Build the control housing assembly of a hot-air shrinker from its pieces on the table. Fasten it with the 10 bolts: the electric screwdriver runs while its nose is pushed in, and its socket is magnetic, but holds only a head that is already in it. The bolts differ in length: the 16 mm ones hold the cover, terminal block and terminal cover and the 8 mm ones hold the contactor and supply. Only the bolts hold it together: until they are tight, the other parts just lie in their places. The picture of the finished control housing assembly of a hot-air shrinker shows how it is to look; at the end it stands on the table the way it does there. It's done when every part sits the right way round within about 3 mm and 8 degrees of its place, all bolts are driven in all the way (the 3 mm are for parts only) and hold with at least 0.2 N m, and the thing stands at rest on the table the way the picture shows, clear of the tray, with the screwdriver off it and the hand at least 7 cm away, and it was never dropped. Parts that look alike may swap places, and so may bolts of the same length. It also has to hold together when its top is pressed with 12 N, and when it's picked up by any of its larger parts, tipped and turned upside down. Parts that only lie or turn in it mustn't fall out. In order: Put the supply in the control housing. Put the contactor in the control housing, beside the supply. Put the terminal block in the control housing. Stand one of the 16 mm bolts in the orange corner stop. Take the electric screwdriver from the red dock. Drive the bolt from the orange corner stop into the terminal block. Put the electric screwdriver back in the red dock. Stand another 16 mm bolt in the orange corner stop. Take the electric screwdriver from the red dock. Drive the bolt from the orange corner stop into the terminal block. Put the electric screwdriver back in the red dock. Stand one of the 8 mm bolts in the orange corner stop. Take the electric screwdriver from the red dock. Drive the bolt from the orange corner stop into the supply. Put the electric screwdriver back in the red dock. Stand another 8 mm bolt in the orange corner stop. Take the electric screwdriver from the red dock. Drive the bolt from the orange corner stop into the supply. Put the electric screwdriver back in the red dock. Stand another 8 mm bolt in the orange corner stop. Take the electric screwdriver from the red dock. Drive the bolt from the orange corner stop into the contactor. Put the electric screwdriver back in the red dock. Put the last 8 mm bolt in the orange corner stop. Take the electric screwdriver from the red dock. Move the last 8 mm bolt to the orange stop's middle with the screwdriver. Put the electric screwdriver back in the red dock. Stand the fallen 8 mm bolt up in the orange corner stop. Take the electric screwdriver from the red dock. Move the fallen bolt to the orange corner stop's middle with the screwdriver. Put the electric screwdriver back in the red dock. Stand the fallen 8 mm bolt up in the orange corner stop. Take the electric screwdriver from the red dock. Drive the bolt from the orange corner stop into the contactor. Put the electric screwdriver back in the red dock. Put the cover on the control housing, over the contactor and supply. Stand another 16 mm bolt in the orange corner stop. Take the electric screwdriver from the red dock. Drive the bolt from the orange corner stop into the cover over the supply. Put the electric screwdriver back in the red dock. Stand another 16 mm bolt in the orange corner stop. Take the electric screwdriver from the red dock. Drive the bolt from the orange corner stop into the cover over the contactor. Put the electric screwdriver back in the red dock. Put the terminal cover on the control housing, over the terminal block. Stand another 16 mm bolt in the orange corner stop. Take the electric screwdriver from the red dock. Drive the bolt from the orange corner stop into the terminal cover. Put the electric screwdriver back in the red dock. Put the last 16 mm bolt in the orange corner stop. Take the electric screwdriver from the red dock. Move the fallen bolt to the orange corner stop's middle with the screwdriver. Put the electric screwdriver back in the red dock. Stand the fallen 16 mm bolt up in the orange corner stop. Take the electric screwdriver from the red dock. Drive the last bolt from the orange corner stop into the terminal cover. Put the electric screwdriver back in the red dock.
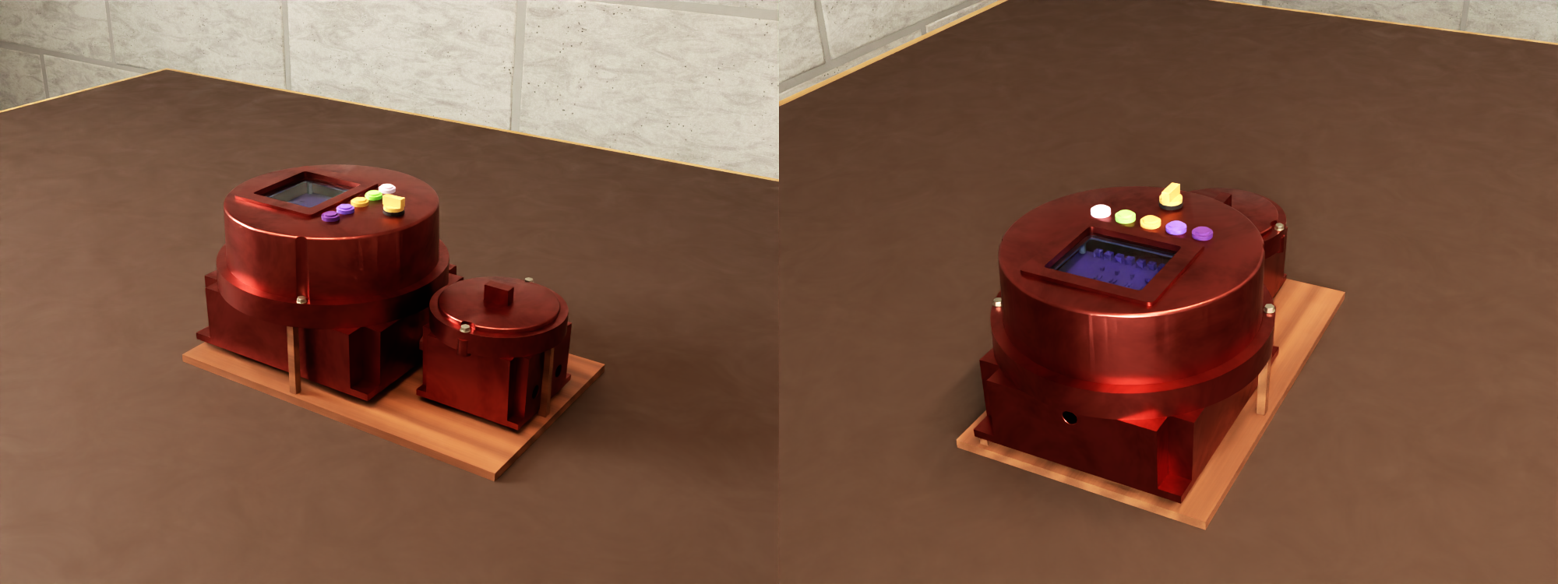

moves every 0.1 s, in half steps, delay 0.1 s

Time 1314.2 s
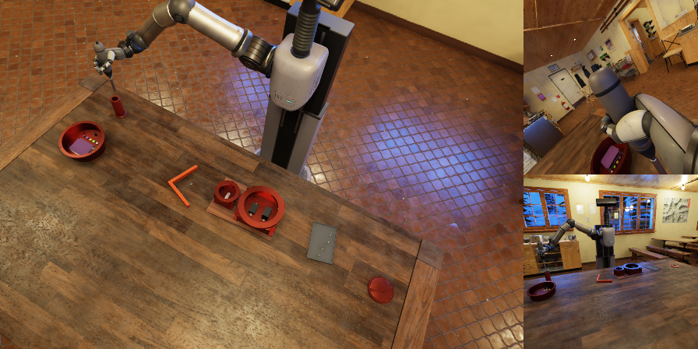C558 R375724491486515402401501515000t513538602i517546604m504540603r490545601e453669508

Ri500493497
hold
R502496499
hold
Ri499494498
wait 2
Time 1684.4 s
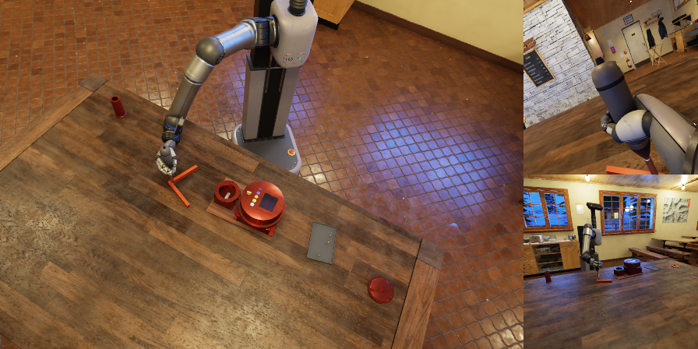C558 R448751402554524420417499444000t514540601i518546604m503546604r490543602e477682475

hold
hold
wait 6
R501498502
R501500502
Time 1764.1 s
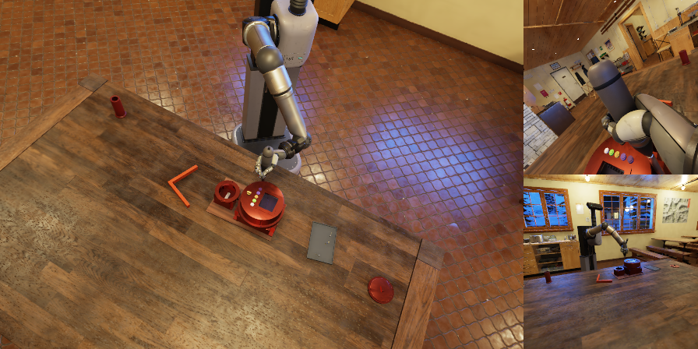C558 R526737393475515404403502526000t513543600i517546604m503542602r490543602e525679464

hold
Ri499479489
hold
hold
hold
hold
Ri498480489
hold
hold
hold
hold
Rt507518490
hold
hold
hold
hold
Ri498479488
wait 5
Ri498479488
hold
hold
hold
Rt508517491
hold
hold
Rt508518490
hold
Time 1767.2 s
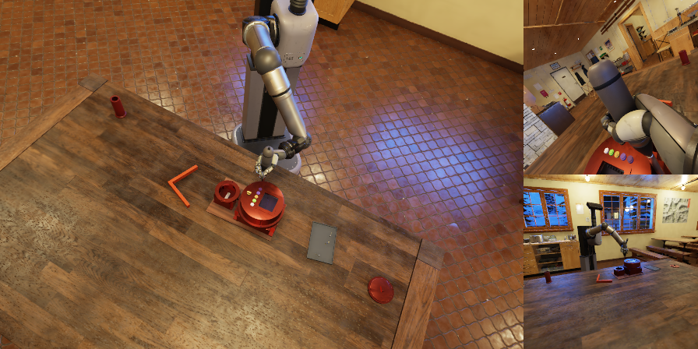C558 R526737393475515404403502526000t513542600i518545604m503541602r490543602e524679464

hold
hold
Rr500499500
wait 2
Rr500498499
Rt508517491
hold
Rr500499500
hold
R501500502
R499494503
R499490503
R499486503
R500480504
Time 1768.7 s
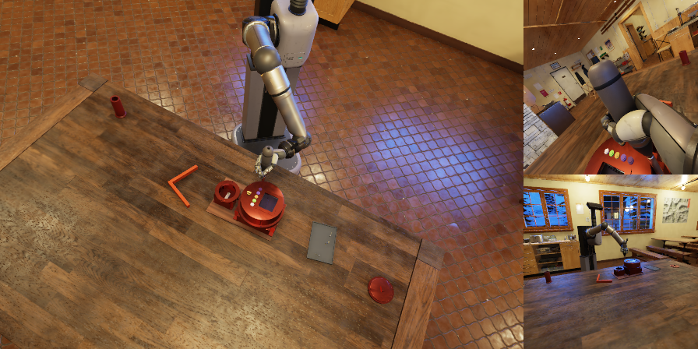C558 R525736393475515404403502526000t513542600i518545604m503541602r490543602e523679464

R503472508
R503468512
R502468515
R501474513i499478487
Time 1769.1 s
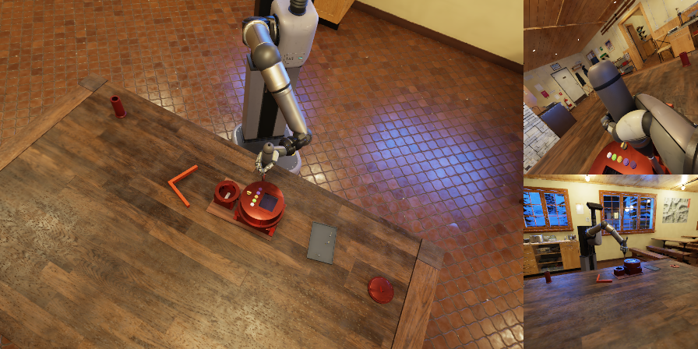C558 R525732394475514404403502526000t513542600i518545604m503541602r490543602e523676465

hold
R501492506
Rt509517491i499479488
hold
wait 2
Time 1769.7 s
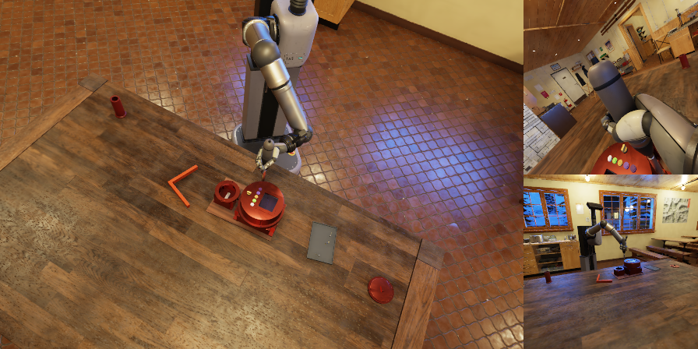C558 R525730395475514404403502526000t513542600i518545604m503541602r490543602e522673466

Ri499478487
hold
hold
hold
Ri499479488
hold
hold
Ri499478487
hold
hold
hold
Ri499479488
hold
hold
hold
hold
hold
hold
hold
hold
hold
hold
hold
Rt509516492
hold
hold
hold
hold
hold
hold
hold
hold
hold
hold
hold
hold
hold
hold
hold
hold
hold
hold
hold
hold
Rr501498499
hold
hold
hold
Rr500499500
hold
hold
hold
Rr500498499
hold
hold
hold
Rr500499500
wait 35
R494496509500502500500t508512495i499482491m501500500
R482494516500504500500t507510496i499484492m500501500r500499500
R461494529502510499500t506508497i499486494m500502501
R441494541503514501500t505507497i499487494r500501500
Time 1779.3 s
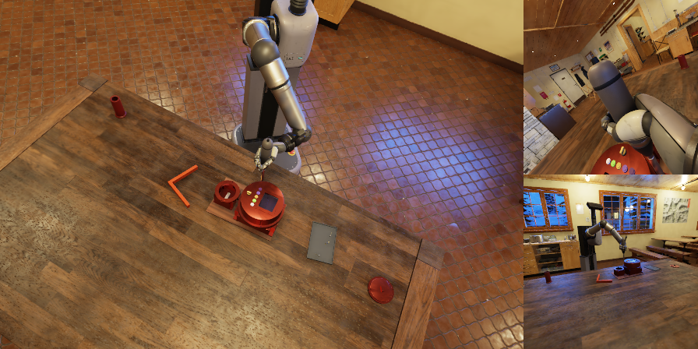C558 R523730397473514405404502527000t513541601i517546604m504542602r490543602e521673466

R421494551503520501500t505506498i500488495m500502501
R408494560502522499500t504506498i500489495
R399492565502524499500i501490496
R394492568502526499500t504505499e453470520
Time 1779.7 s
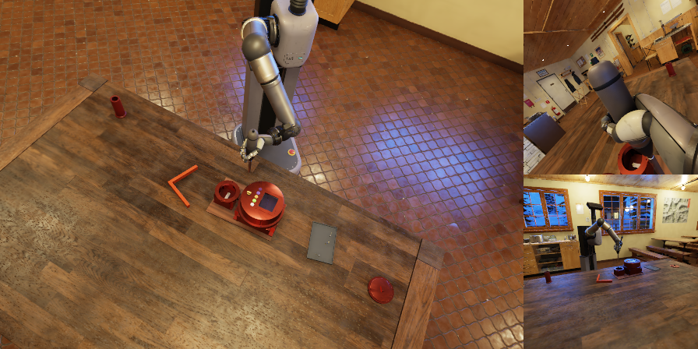C558 R509730406462515409408502538000t513540601i517546604m504543603r490544602e514669468

R394492568500526500500e463468523
R397494569500526500500m500501500
R399494569502528499500
R399494569503528501500m500501500
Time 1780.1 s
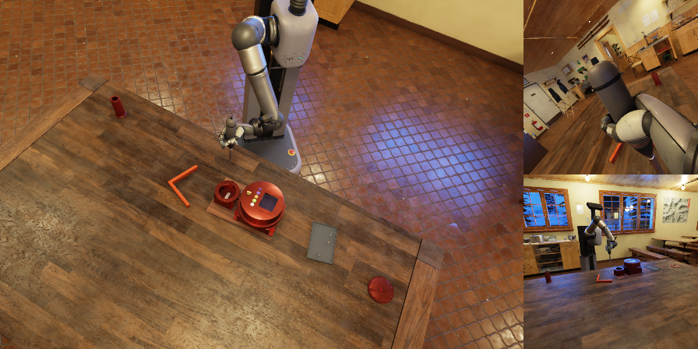C558 R490729418449515415415503552000t513539602i517546604m503544603r490544602e505664472

R398492568503528501500
R399490565500526500500
R399492561502526499500
R399494561502526499500i500491496
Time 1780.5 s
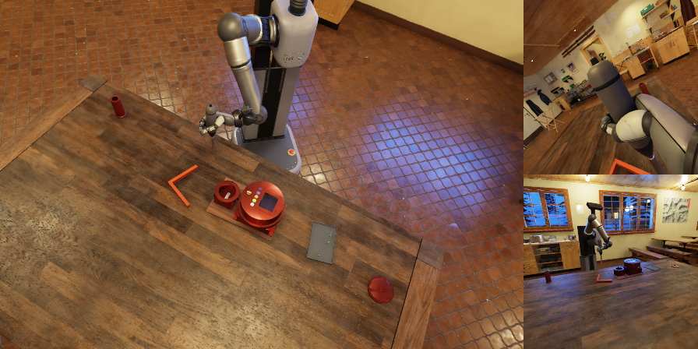C558 R471728431436516425424502565000t513539602i517546604m503544603r490544602e495661477

R397494562502526499500
R396492564500526500500
R396494564500526500500
R399496565502526499500
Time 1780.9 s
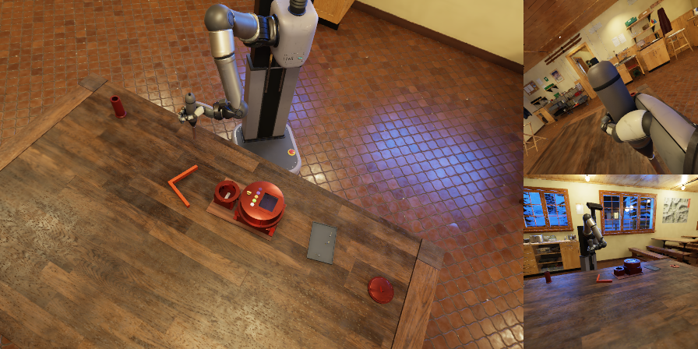C558 R451728442425516436435502576000t513539602i517546604m503545603r490544602e485659483

R399498565502526499500
R398498563502526499500
R396496564502526499500
R396494567502526499500
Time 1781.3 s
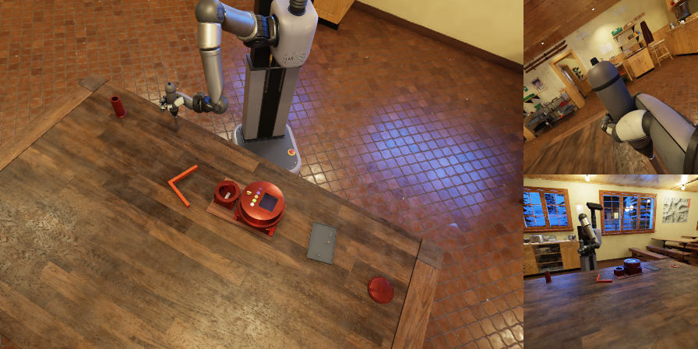C558 R433728454416517449448502585000t513539602i517546604m503545603r490544602e477658490

R397492569502526499500e492494514
R394492568502526499500e502496503
R395490565501526502500e508500490
R394492564500526500500
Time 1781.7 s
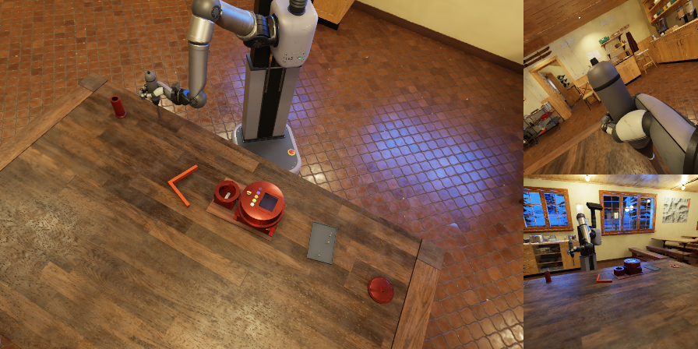C558 R413728467409517463462502593000t513539602i517546604m503545603r490544602e474657494

R394494564500526500500
R393494566502526499500t504507497e471524506
R395494565502526499500e480530494
R397490562502526499500
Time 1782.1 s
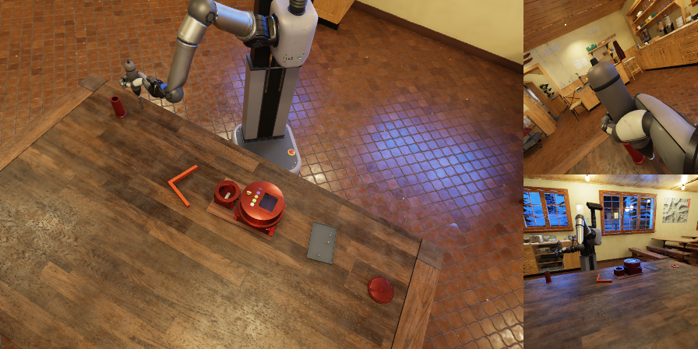C558 R393728480404517478478501597000t513539602i517546604m503545603r490544602e471660494

R403488556502524499500
R411488553500522500500
R425492546500518500500
R444492535500512500500
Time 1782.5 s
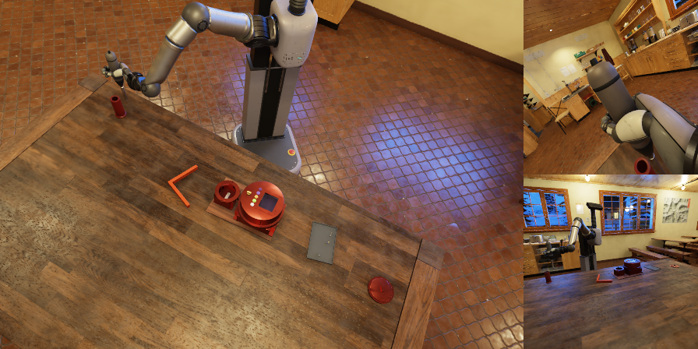C558 R376727491402518493493501600000t514539601i517546604m503545603r490544602e466666495

R468492520502508499500
R486492508
hold
hold
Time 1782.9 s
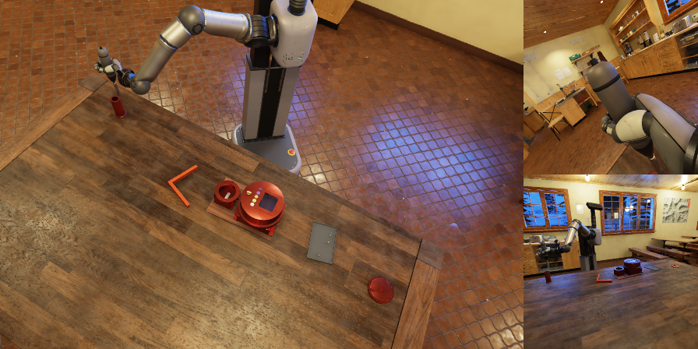C558 R370726495402518497497500600000t514539601i517546604m503545603r490544602e462670497

Rr500501500
hold
R503496501499500498500
hold
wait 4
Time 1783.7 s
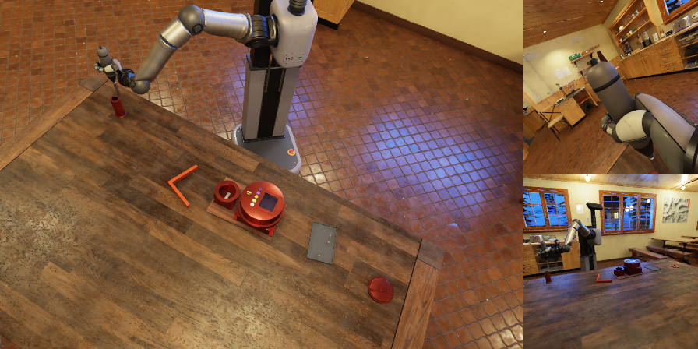C558 R370726495402518497497501600000t514539601i517546604m503545603r490545602e462670497

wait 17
R503498501
R491504501498500501500
R479512501
R475522501498500501500
R479528501
